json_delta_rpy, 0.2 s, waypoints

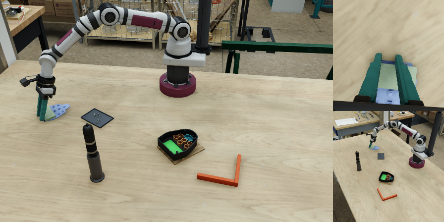R 310 -526 18, 24 -25 -94, -71 -70 0, 24. Camera 1242 121 795, -79 -11 -60, -14 99 0

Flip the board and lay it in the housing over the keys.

{"arm": {"position": {"x": -15.3, "y": 16.0, "z": -1.0}, "rotation": {"roll": 0.4, "pitch": 0.3, "yaw": 0.1}}}
